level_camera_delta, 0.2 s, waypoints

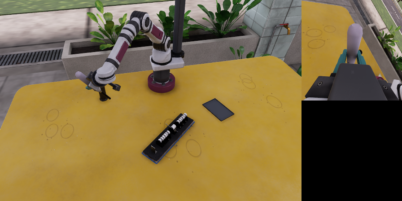R -293 620 789, -50 63 59, 41 -43 81, 30. Camera 860, -2 68 73, 100 2 0

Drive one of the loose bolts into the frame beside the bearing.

R546530412503456473470
